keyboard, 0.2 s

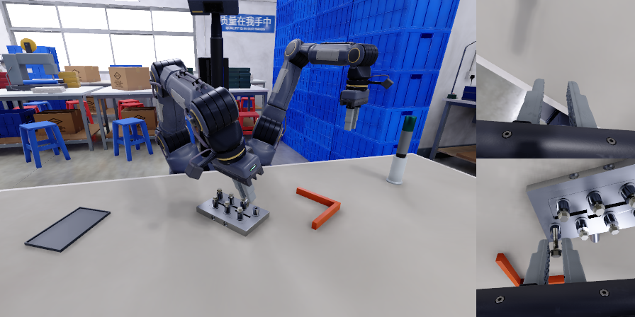R 23 284 504, 29 92 27, -67 0 74, 14. L 386 197 825, 0 100 -1, -72 -1 -69, 25. Base. Camera 369, 0 36 93, 100 0 0

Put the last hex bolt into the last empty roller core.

R> d2 f1 w1 q1 l1 x14
